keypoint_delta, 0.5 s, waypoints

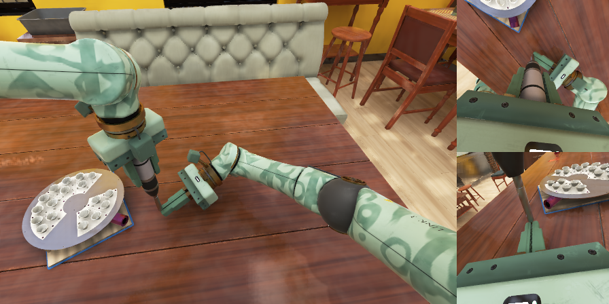R -155 496 284, -79 31 -53, -55 0 83, 1. L -165 347 278, -1 100 0, 65 0 76, 32. Base. Head -8 46. Camera 1298, 0 72 70, 100 0 0

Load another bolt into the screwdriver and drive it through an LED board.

R501499501496497503501497495 L500500501508499472494500529 B500500500
